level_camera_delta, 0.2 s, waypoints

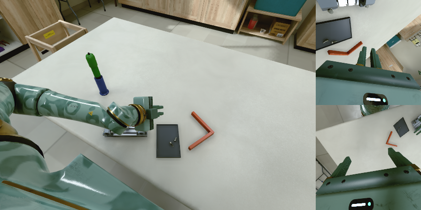R 310 139 95, 0 100 1, -87 0 50, 110. L 7 483 348, 57 60 56, -4 -66 75, 13. Base. Camera 606, 0 79 61, 100 0 0

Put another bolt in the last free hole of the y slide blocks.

R500500500 L511508488485477491500
